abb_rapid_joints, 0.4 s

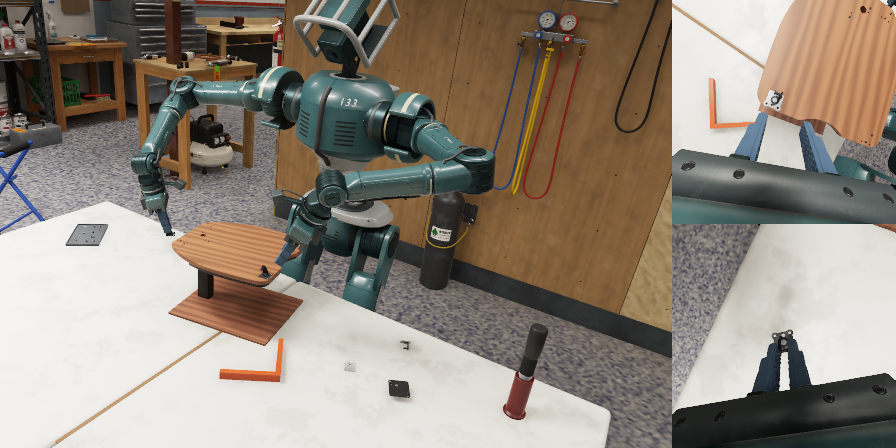R joints 61 81 -95 100 -86 64 -118, 313 -415 82, -18 19 -97, 74 68 0, 11. L joints 90 50 -100 104 -75 56 -22, 462 126 243, 4 -48 -88, -94 -32 13, 41. Torso joints 465. Base. Camera 1336 731 808, -80 -44 -41, -52 85 10
T_ROB_R: MoveAbsJ [60.7,80.9,-94.6,99.8,-86.1,64.3,-117.7], vmax, fine, tool0;
T_ROB_R: g_MoveTo 10.9;
T_ROB_L: MoveAbsJ [90.3,49.8,-100.2,103.8,-74.7,56.3,-21.6], vmax, fine, tool0;
T_ROB_L: g_MoveTo 40.9;
Set_torso [465.1];
Set_base [0.0,0.0,0.0];

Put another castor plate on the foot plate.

T_ROB_R: MoveAbsJ [65.1,80.8,-90.5,110.6,-87.8,69.5,-97.5], vmax, fine, tool0;
T_ROB_R: g_MoveTo 0.0;
T_ROB_L: MoveAbsJ [87.7,58.1,-105.8,104.7,-71.5,60.2,-5.8], vmax, fine, tool0;
Set_torso [468.3];
